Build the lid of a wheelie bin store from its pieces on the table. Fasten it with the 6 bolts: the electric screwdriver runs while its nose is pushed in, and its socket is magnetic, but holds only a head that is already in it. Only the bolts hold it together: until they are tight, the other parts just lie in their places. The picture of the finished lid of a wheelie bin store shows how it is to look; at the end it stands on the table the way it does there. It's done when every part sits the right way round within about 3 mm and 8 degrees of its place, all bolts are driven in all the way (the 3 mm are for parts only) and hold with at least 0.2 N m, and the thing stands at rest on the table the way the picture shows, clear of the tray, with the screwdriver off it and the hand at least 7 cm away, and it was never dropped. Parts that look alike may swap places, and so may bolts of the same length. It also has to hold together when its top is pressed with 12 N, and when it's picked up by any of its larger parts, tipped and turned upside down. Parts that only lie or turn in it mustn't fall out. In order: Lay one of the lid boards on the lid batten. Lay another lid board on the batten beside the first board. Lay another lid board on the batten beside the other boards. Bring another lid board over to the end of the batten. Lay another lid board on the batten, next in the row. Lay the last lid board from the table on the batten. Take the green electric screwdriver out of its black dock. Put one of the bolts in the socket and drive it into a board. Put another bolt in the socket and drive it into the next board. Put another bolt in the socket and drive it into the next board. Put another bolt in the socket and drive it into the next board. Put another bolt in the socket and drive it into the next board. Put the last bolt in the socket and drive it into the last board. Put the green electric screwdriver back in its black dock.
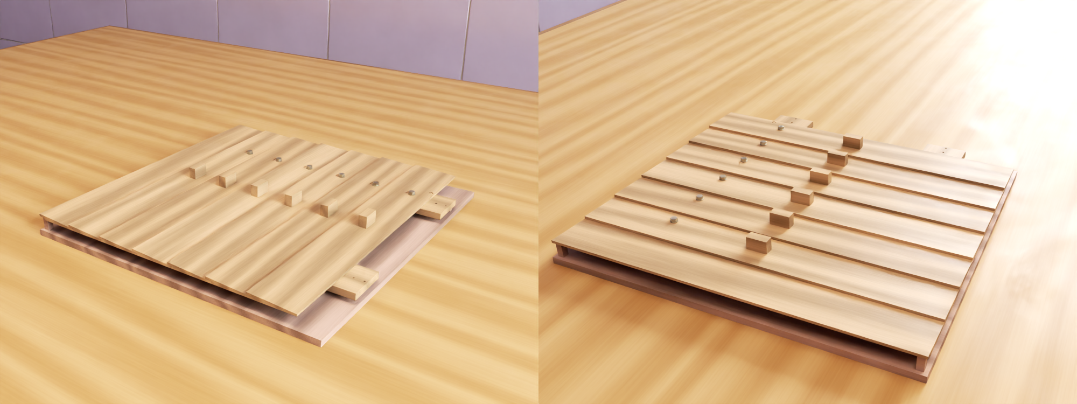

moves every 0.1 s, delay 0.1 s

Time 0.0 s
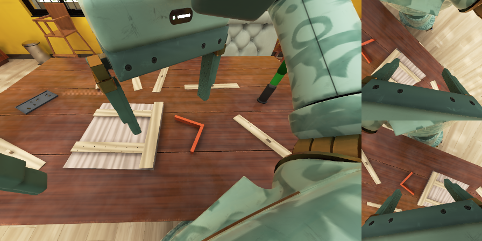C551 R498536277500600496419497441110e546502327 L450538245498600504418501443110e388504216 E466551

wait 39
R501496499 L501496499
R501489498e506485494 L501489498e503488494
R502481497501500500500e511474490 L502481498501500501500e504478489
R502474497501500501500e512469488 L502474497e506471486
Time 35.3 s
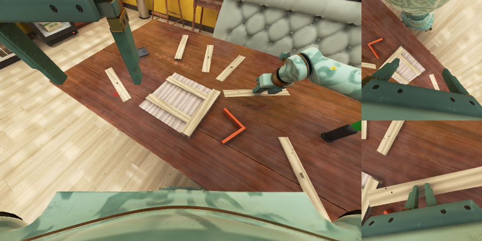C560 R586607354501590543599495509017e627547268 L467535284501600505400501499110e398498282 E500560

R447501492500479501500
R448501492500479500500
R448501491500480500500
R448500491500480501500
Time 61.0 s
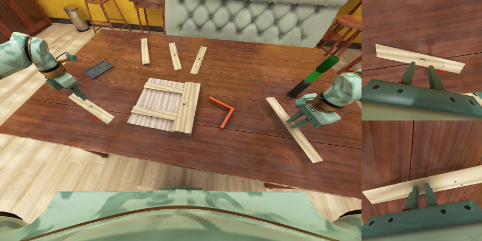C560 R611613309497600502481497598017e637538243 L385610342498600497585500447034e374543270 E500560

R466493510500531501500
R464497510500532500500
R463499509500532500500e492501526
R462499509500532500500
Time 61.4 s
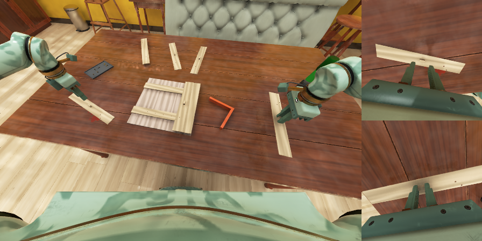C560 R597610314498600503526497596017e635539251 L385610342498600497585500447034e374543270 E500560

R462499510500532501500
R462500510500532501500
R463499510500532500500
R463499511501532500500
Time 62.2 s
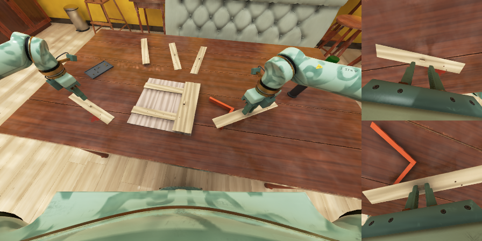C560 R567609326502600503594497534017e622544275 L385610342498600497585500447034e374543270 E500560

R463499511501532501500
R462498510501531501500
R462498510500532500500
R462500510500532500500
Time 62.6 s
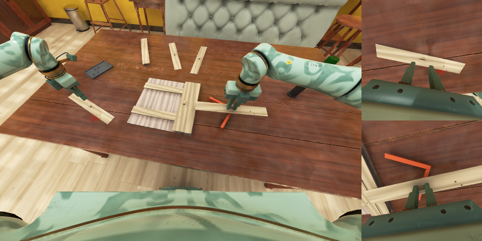C560 R553609331503600502599497487017e612549286 L385610342498600497585500447034e374542270 E500560

R463500510500532500500
R464499511501532500500
R464499512501532500500
R464499511500532500500
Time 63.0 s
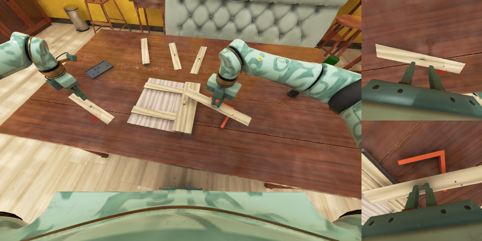C560 R538609334504600499581496442017e598553295 L385610342498600497585500447034e374542270 E500560

R465499510500531500500
R464499509501531500500
R463500509501532500500e466501511
R463500509501532500500e465496510
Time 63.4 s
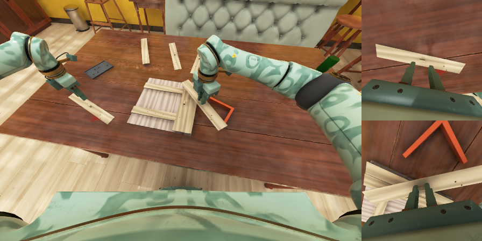C560 R524609337504600497546496411017e583557300 L385610342498600497585500447034e374542270 E500560

R464499510500531500500e465494508
R466501510500529501500
R468506509501525501500e466498503
R473510507501518500500
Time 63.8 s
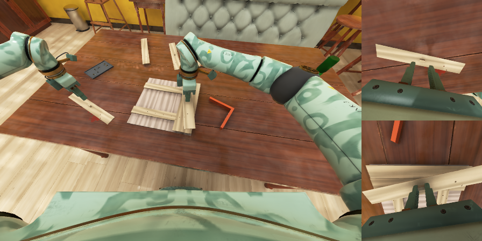C560 R509609340503600495501495400017e567555304 L385610342498600497585500447034e374542270 E500560

R479511506501511500500
R486511504501505501500
R492508503
R496505501
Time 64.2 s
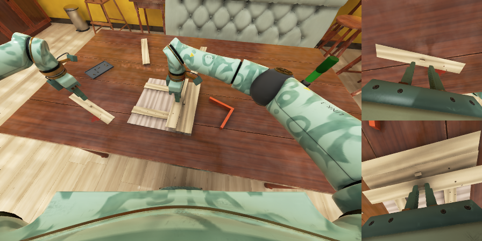C560 R499615342502600495482496402017e556557304 L385611342498600497585500447034e374543270 E500560

R498502500500500500500
hold
hold
hold
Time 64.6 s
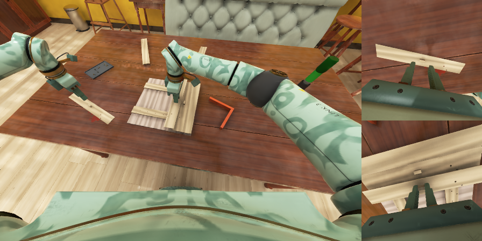C560 R498616343502600495482496402017e554557303 L385611342498600497585500447034e374543270 E500560

hold
hold
hold
hold
hold
hold
R500499499
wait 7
R499503500501500502500
R496507501502500503500
R497508501502500503500
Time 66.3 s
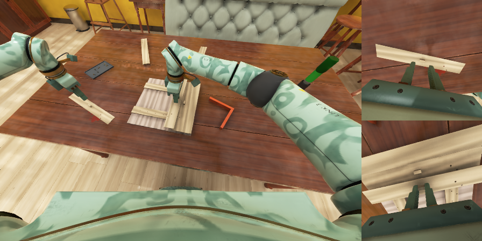C560 R497617343501600496482496402017e555558303 L385611342498600497585500447034e374543270 E500560

R498506501
R500504500
R501503500
R502502500
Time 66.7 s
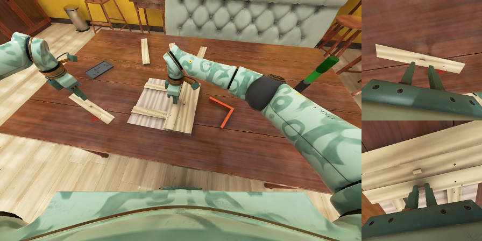C560 R496620343498600498482497402017e555560302 L385611342498600497585500447034e374543270 E500560

R502501500
R502501499500500499500
hold
R500501498499500499500
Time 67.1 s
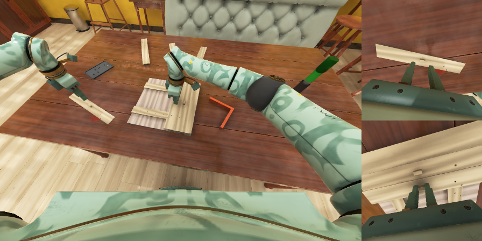C560 R497620343499600498482498402017e555561302 L385611342498600497585500447034e374543270 E500560

R500501497
R500501499500500498500
hold
R499501500500500499500
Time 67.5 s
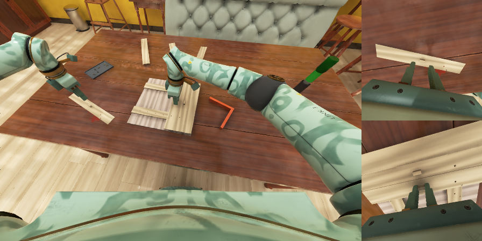C560 R497621343500600497482497402017e554560302 L385611342498600497585500447034e374543270 E500560

R499502500500500499500
R499501500
R499499499
hold
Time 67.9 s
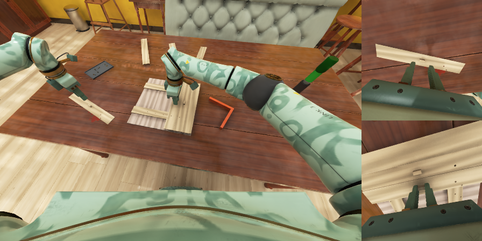C560 R497621343502600497482497402017e553560303 L385611342498600497585500447034e374543270 E500560

hold
hold
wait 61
L500501499
L499506497
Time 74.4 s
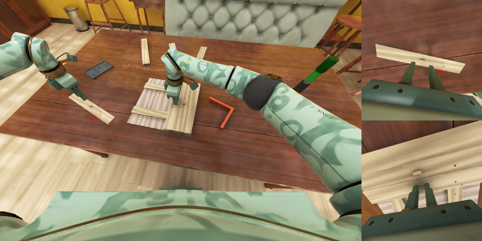C560 R497621343502600497482498402017e553560302 L385611342498600497585500447034e374543270 E500560

L499513496
L499521495
L500526495500499500500
L500524497
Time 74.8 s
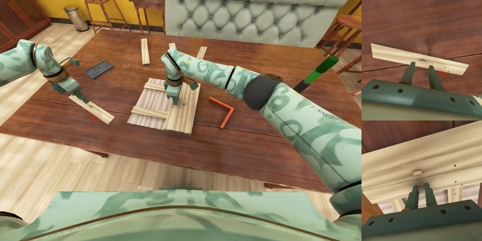C560 R497621343502600497482498402017e553560302 L385616340498600497585500447034e374545270 E500560

L500519499
L500512499
L500506499
hold
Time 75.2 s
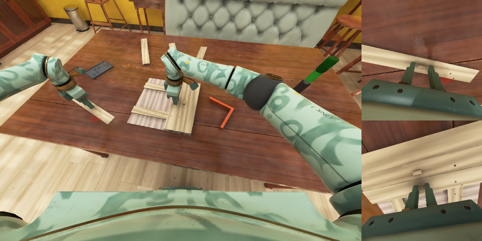C560 R497621343502600497482498402017e553560302 L385625340498600497585500448034e375549270 E500560

L500500500
L500499500500500500476
hold
hold
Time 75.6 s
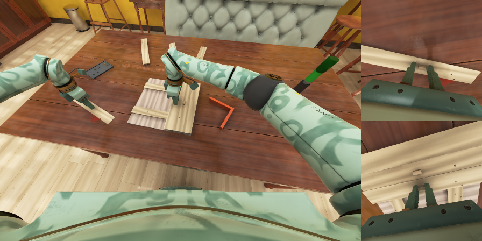C560 R497621343502600497482498402017e553560302 L385626340498600497585500448017e375549270 E500560

hold
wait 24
R500499500500500500517 L500498499
L500495499
R500497499 L503489500500501500500
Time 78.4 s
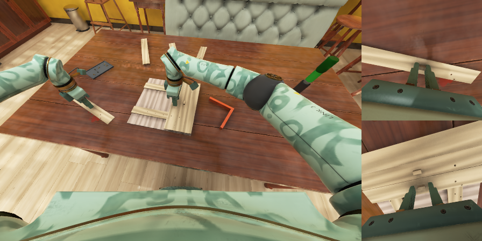C560 R497620343502600497482498402034e553560302 L385625340498600497585500448017e375549270 E500560

R500494499 L507482500500504500500
R503488499499500500500 L515477501500507500500
R506481498 L524474502500510500500
R514478497 L533476503500514500500
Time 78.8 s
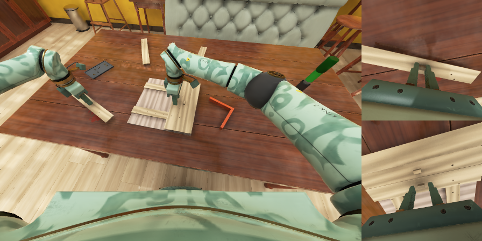C560 R497617343502600496482497402034e553558303 L390617340498600497581500442017e375546270 E500560

R525480494499500500500 L540483502500516500500
R536484492 L546490501500518500500
R545490491 L551495502500518500500
R551494489 L553498503500518500500
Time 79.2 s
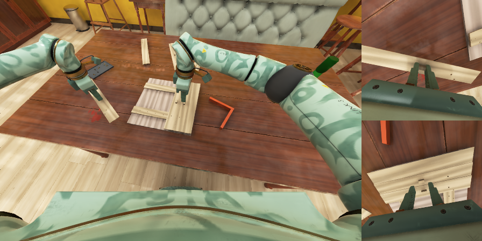C560 R509609340502600496483496402034e565554304 L407611341497600498564501423017e377543274 E500560

R553497488 L553499503500518500500
R551498488 L552499503500519499500
R545498489 L552499503500519499500
R536498490 L553500503500518500500
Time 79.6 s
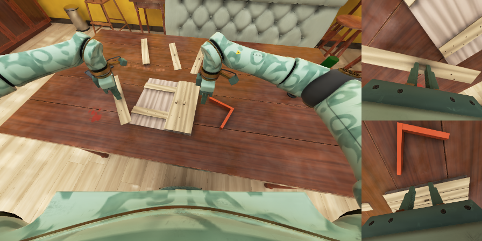C560 R531608336502600496482497402034e587554300 L430611343496600499541500409017e385544284 E500560

R524499493 L553500502500518500500
R513499496 L552500502500518499500
R505499498 L552500503500518499500
L552500503501518500500
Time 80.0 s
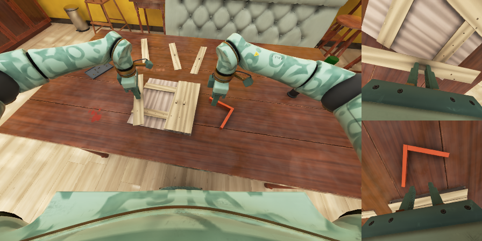C560 R540607334502600496482496402034e597553295 L453611344496600499515500401017e398544293 E500560

L552500502501518500500
L548500501501517500500
L544502500500515500500
L537506500500511499500
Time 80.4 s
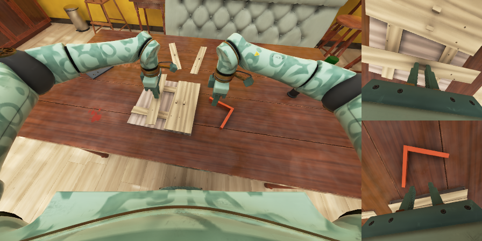C560 R540607334502600495482496402034e597553295 L474612345496600501489501401017e415544301 E500560

L529510501500507499500
L519510501
L510507500501501500500
L504504499
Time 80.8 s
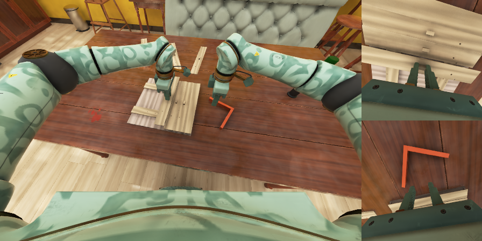C560 R540607334502600495482496402034e597553295 L485616345496600501480500402017e426546304 E500560

L501502499
hold
hold
hold
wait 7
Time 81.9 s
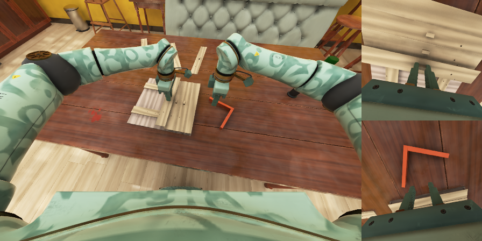C560 R540607334502600495482496402034e597553295 L486617345496600502480501402017e427547304 E500560

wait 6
L499502499500500501500
L496507499500500503500
L496509499500500504500
L497507499
L499505499
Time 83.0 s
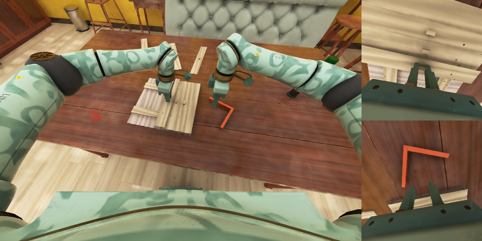C560 R540607334502600495482496402034e597553295 L485619345493600501480500402017e428548304 E500560

L500503500
L501502500
L502502500
L502501499500499499500
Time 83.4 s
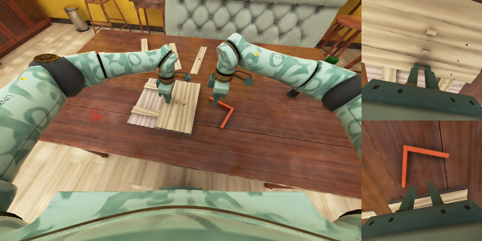C560 R540607334502600495482496402034e597553295 L484621345492600502480500402017e429549304 E500560

L501501498
L500501497500500499500
L500501497500500499500
hold
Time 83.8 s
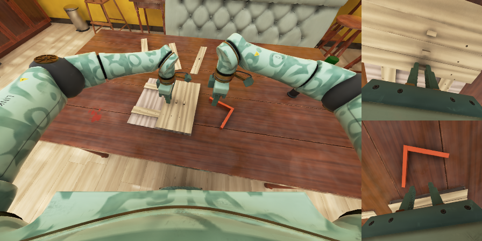C560 R540607334502600495482496402034e597553295 L485621345493600502481500402017e428549304 E500560

L500501498499500499500
L500501499499500498500
L499502499
L499502498
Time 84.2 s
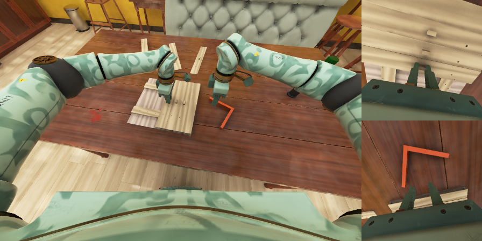C560 R540607334502600495482496402034e597553295 L485621345495600501481500402017e428549304 E500560

L499501498
L499500498
hold
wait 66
R502499500500499500528 L500500498500501500517
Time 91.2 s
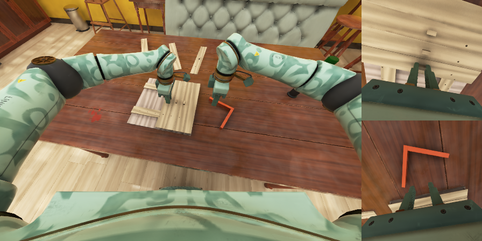C560 R540607334502600495482496402034e597553295 L485621345496600501481500402017e427550303 E500560

R507499500501497500500
R516500502503494499500 L500498499
R527500505504489497500 L500494500
R538500509505484496500 L501488498500499498500
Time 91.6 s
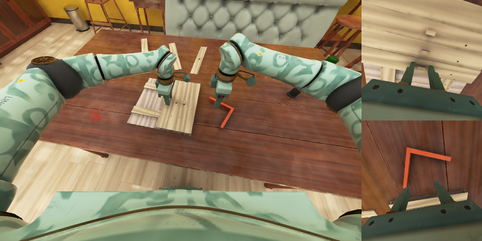C560 R543607334503600497487498401062e600552294 L485621344496600501480500402034e427549303 E500560

R546500511506481495500 L503480495502497494500
R550500511507479494500 L506471492504495487500
R551500511506479493500 L509464489506493479500e458507488
R551500511506479493500 L512459486507490471500
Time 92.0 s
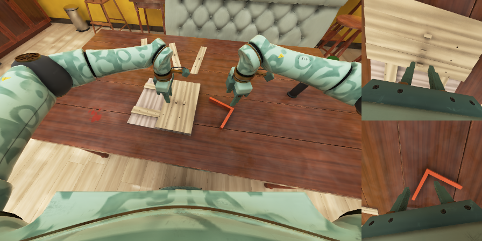C560 R562607340509599508514506401062e610548287 L486613343505600505484505401034e420547302 E500560

R550501512506479492500 L514454485507488464500
R550501511506479491500 L515450484507487460500
R551501511505480490500 L514449483506488459500
R551501511505480490500 L512450483504490460500
